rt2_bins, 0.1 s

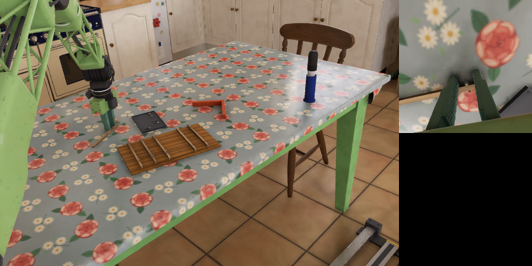R 996 118 -2, 0 0 -100, 96 -27 0, 26. Base. Camera -150 -360 633, 86 10 -50, 8 -99 -7

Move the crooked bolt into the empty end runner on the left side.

0 128 128 128 128 128 128 191 128 128 128
